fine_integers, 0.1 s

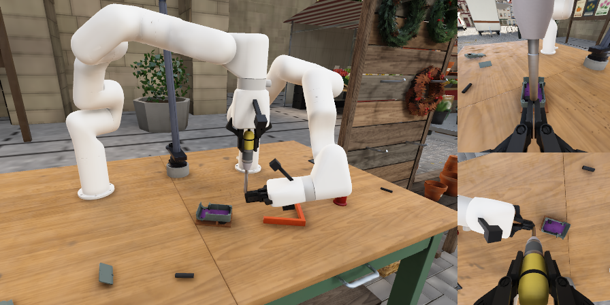R 448 107 269, -1 0 -100, -21 -98 0, 31. L 459 129 96, -48 -84 -24, -87 49 0, 2. Camera 1054 -230 480, -86 39 -33, 41 91 3
44794,10731,26885,-31204,3311,141,3143,45943,12913,9639,9455,-16226,7360,185

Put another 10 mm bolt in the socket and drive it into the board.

44771,10735,26970,-31215,3364,119,0,45953,12923,9653,9459,-16224,7361,0
